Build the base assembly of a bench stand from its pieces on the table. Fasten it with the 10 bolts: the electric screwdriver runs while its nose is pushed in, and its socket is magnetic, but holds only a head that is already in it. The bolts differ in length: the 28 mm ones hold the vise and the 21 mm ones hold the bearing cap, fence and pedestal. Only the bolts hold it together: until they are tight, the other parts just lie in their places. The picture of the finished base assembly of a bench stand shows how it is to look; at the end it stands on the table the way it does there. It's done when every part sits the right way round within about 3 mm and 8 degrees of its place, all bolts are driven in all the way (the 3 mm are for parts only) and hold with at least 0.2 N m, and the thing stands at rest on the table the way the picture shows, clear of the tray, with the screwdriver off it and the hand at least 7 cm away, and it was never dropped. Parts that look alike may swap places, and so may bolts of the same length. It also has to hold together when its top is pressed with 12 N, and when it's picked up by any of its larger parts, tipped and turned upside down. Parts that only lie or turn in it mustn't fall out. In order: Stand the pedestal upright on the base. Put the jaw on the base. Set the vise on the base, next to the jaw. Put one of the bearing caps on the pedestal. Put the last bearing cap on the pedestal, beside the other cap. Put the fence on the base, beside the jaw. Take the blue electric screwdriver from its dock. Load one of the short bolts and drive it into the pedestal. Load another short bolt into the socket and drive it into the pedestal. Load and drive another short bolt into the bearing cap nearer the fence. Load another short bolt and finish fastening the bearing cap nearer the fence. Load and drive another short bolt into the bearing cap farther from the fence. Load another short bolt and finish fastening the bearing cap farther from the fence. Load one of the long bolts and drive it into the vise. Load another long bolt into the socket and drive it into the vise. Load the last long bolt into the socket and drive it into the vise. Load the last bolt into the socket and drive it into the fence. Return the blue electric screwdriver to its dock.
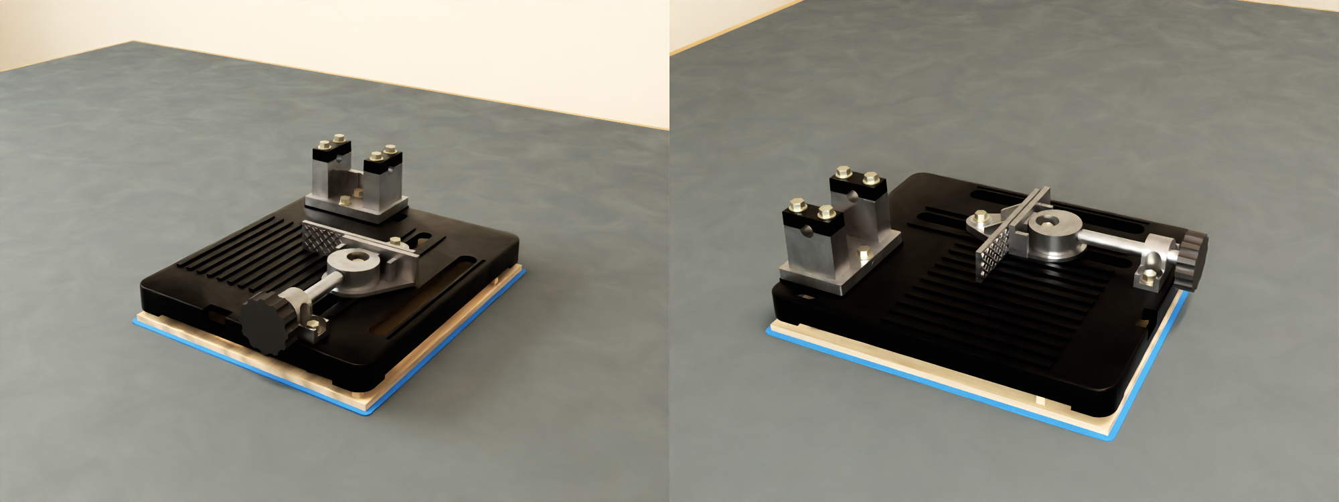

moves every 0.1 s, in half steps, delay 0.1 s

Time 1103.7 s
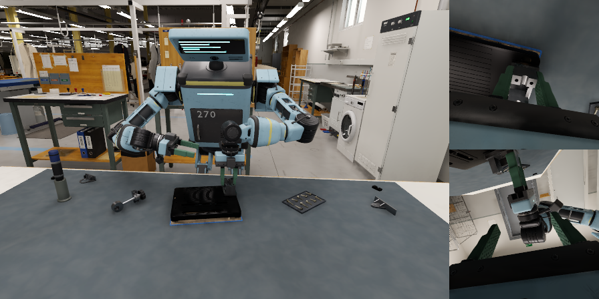C519 R475581474598519493507500600088e375587538 L506616472497600496599504512036e582562493

L507508502
L507508502499504498500
L508506499
L508508499501498497500
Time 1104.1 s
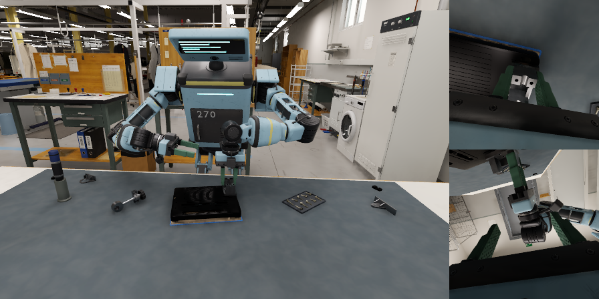C519 R475581474598519493507500600088e375587538 L506616472496600496599504511036e583562493

R502500499 L506508498501492497500
L506508498
L508508498
L505506496501500497500
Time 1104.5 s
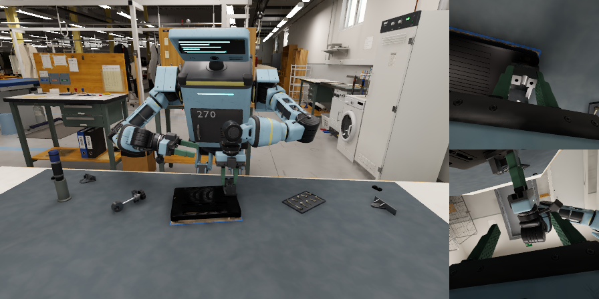C519 R475581474598519493507500600088e376587538 L506616472496600496599504513036e583562493

L501506496501506497500
L497506497
L494508502
L491506505500496500500
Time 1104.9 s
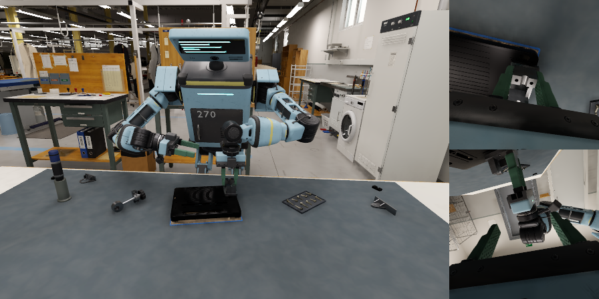C519 R475581474598519493507500600088e376587538 L507615471497600496599503510036e582562493

L492506507500494500500
L496506508
L499506503500502500500
L500506500501504502500
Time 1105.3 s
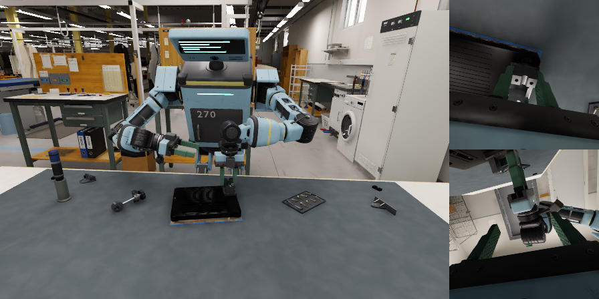C519 R475581474598519493507500600088e376587538 L506616472498600496599502513036e581562492

L501506497499504503500
hold
hold
hold
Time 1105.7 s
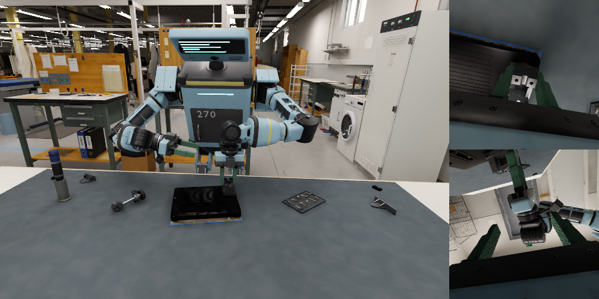C519 R475581474598519493507500600088e376587538 L506616472497600496599503511036e582562493

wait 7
L501500497
L501494497
hold
L500494500500500500500
hold
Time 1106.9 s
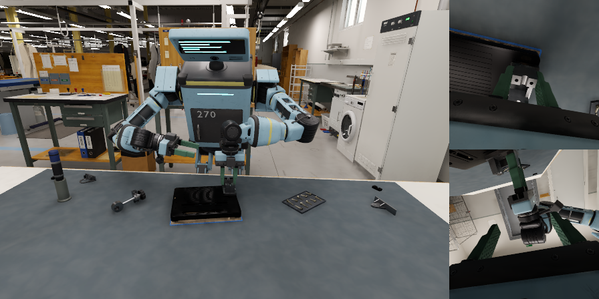C519 R475581474598519493507500600088e376587538 L506615471497600496599503511036e582562493

hold
L500500500
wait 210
L500500500501498497500
L500502500503498495500
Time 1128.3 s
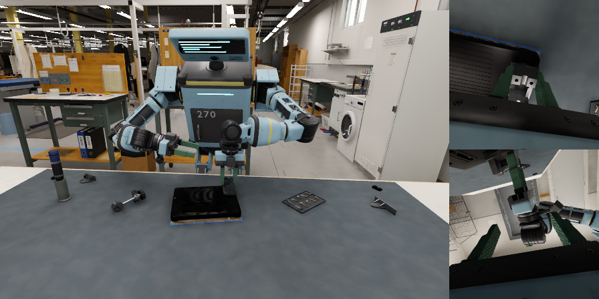C519 R475581474598519493507500600088e376587538 L506615472497600496599503511036e582561493

L498502501
L498502501501498497500
L500504500
hold
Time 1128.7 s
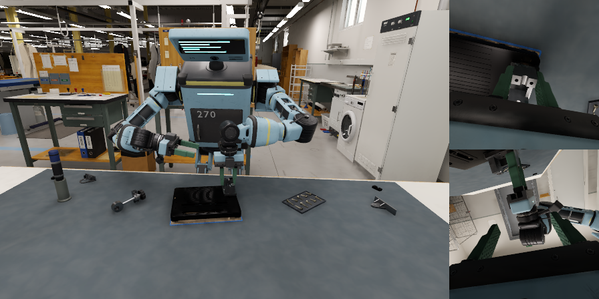C519 R475581474598519493507500600088e376587538 L506615472500600498599500513036e580561492

L502504499
L502504499
hold
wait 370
L502504499500500500514
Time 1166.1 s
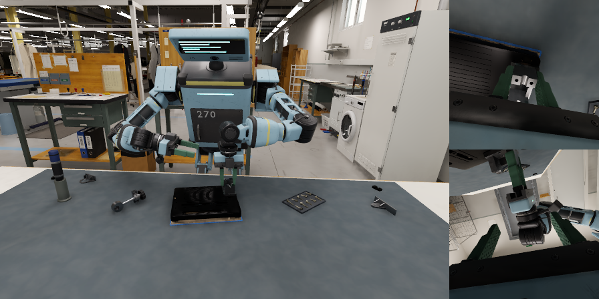C519 R475581474598519493507500600088e376587538 L506616472500600498599500512036e580562492

L502504499500500500509
hold
hold
R496498501499500503500 L499496503
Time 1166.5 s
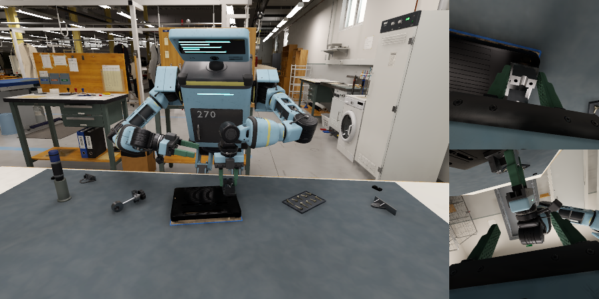C519 R475581474598519493507500600088e376587538 L506616471500600498599500512045e580562492

R484488503494498506500 L501480502
R465482509488496514488 L500466500
R438488516481494525500 L500462500
R414498521477492534500 L500468500
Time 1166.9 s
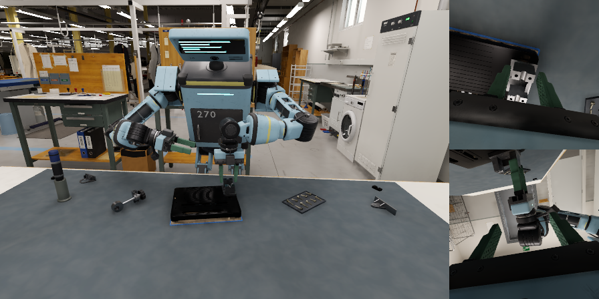C519 R470578476596526494505507600077e372583538 L506612472500600498599500512045e580560492

R402506523476490537500 L498482501
R397514525476486535500
R395520527477484534500
R395524527479484534500
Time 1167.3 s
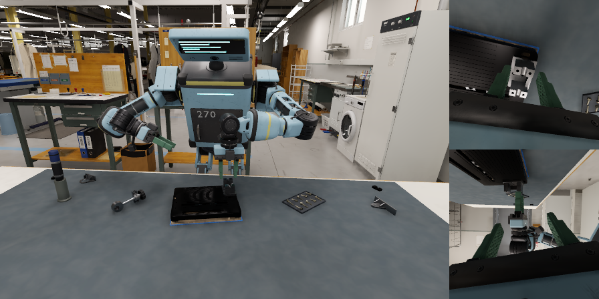C519 R448580481587549494493524597076e360572546 L506608472500600498599500512045e580558491

R395526527481484533500
R395528525483484533500
R395528525483482531500
R395530525484480530500
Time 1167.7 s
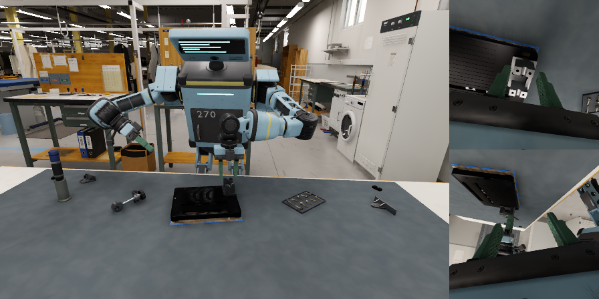C519 R426586486573568495474534590076e352560556 L506608472500600498599500512045e580558491

R397530525485480532500
R397530527487480531500
R395532525487480531500
R395534525489478531500
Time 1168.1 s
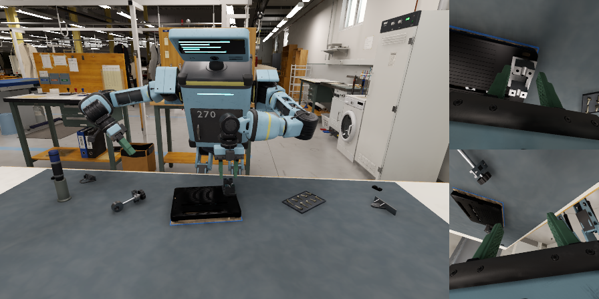C519 R403592492556583497453535581076e347549566 L506608472500600498599500512045e580558491

R397534525491478532500
R398536524491478532500
R398538524491476532500
R398540524493474532500
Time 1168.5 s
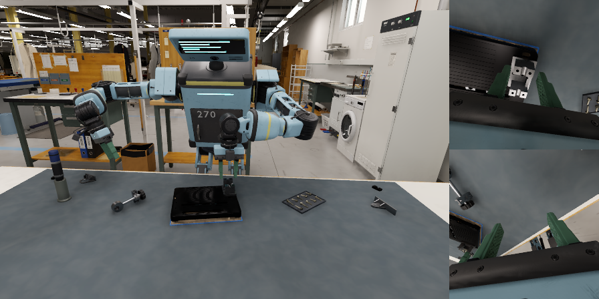C519 R381600497536593498433528569076e346537573 L506608472500600498599500512045e580558491

R400542523495474531500
R402546523498474532500
R411550522498474532500
R426548517499478530500
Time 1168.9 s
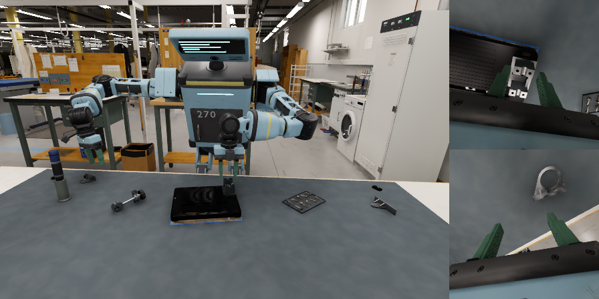C519 R359609502514599500416512553076e346531575 L506608472500600498599500512045e580558491

R449540512500484521500
R472530505499492511500
R488516502499496504500
R498504501
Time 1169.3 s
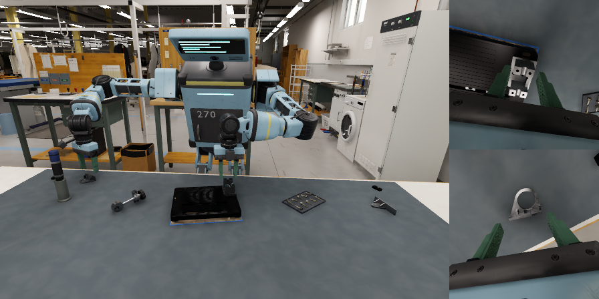C519 R349617505501600500410501544076e346531575 L506608472500600498599500512045e580558491

hold
hold
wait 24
R500508500
R497524499501502502500
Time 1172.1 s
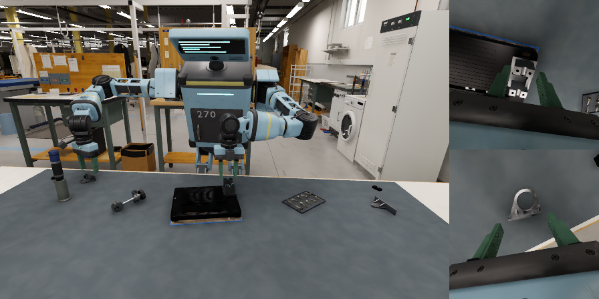C519 R350617505501600500410501544076e346532575 L506608472500600498599500512045e580558491

R497536499
R497542499
R500536500
R501524502
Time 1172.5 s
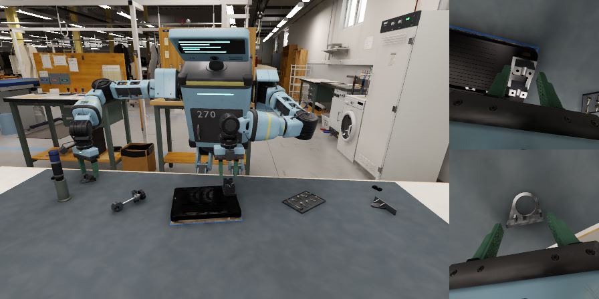C519 R349624504500600500410500544076e346537574 L506608472500600498599500512045e580558491

R500512500500500500460
R500504500500500500460
R500500500500500500460
R500500500501500502490
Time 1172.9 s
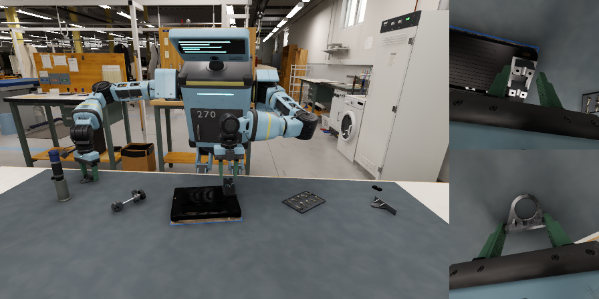C519 R349627505500600500410500544063e346539574 L506608472500600498599500512045e580558491

R500492500501500502490
R500474500500500500490
R500462500
R500458500
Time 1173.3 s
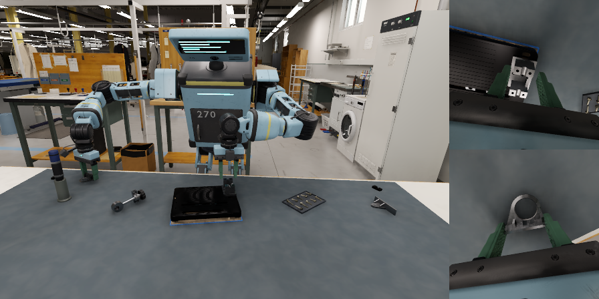C519 R349625505499600501410499545063e346537574 L506608472500600498599500512045e580558491

R500468500
R500484500
hold
hold
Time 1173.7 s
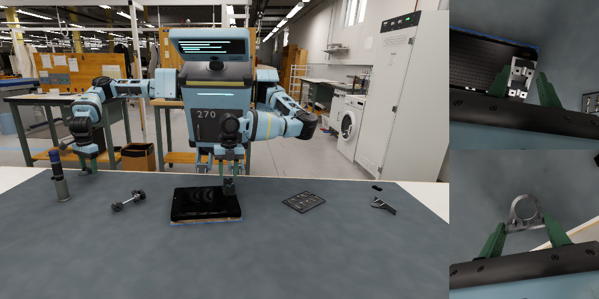C519 R349619505500600501410499544063e346533575 L506608472500600498599500512045e580558491

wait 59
R501498497 L502500499
R509488495500502500500 L506492500
R520476490500506500500 L515480500
R544468480500512500500 L528464497
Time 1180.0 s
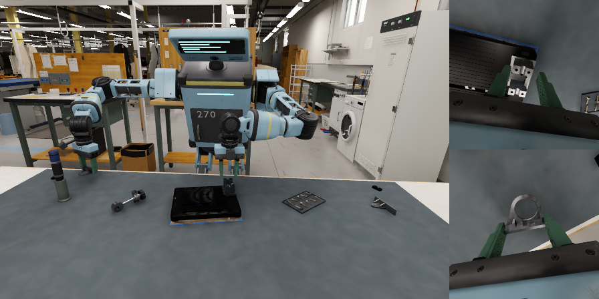C519 R350617504500600501411499546063e346533575 L507607472500600498599500512045e581558491

R569468467500518500500 L541454497
R586472460500520500500 L547450497
R593478456500520500500 L547454497
R595482455500520500500 L539462498
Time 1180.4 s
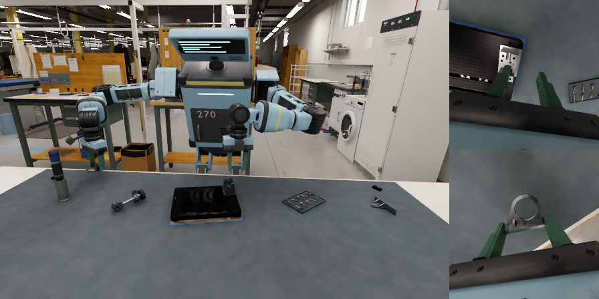C519 R366610497500600500418499557063e346542571 L515597471500600497599501512045e588553492

R595484455500520500500 L529476499
R595486455500520500500 L516488499
R595490455500520500500
R597492454500518500500e543542417
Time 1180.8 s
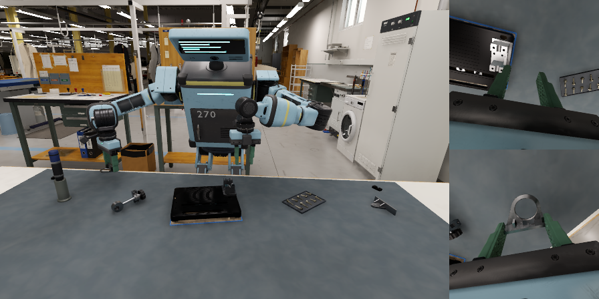C519 R386607487500600500427499569063e352561558 L521593471500600498599500512045e593550494

R597492454500518500500e538512416
R597492454499518498500e536496417
R595494455499518498500e542496420
R595496455500518500500e550498419
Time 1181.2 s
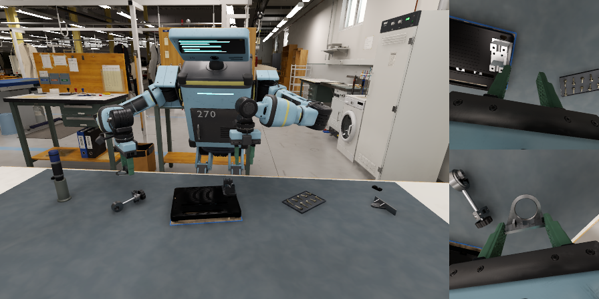C519 R407606477500600501438499578063e361566539 L521593471500600498599500512045e593550494

R597496454500520500500e554490420
R599498454499518498500e560494424
R599498454499518498500e563490427
R599500456500518500500e570490431
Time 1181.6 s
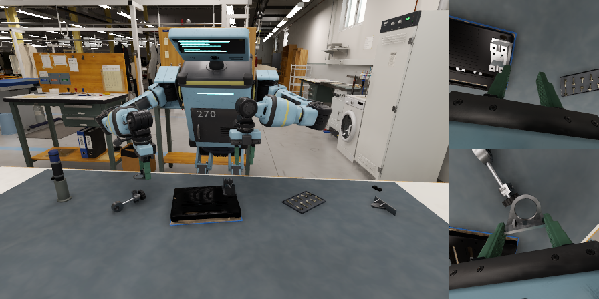C519 R428605467500600501449499586063e373565522 L521593471500600498599500512045e593550494

R599498454500520500500
R597500454499520498500
R597504454497518499500
R594506453498518501500
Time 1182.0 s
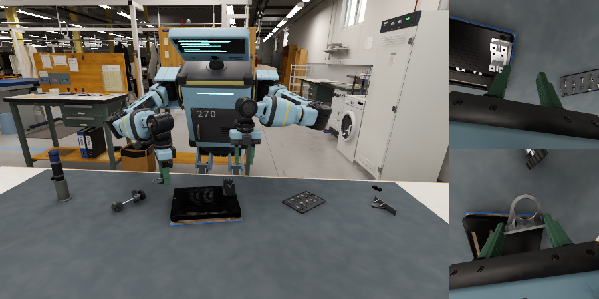C519 R449605457500600502462499593063e390564508 L521593471500600498599500512045e593550494

R594506453498520501500e596490459
R595510455498520501500
R593514456498520501500
R586526460499520498500 L500500500
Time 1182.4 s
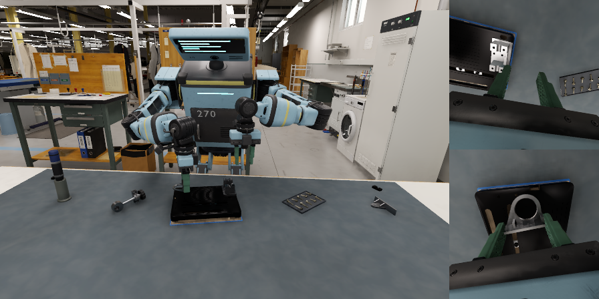C519 R469607447500600501476499597063e411563499 L521593471500600498599500512045e593550494

R576538463499520498500
R548542474498514501500
R520538490498506501500
R501526497
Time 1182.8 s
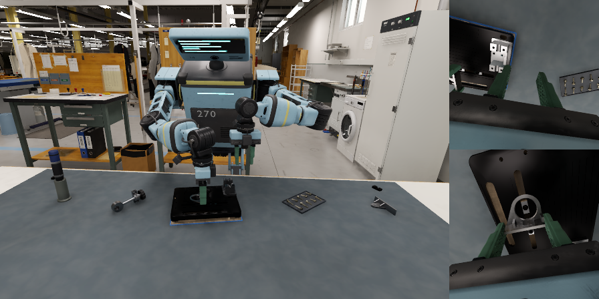C519 R483614441499600501488499599063e431562497 L521593471500600498599500512045e593550494

hold
R500502500
hold
hold
hold
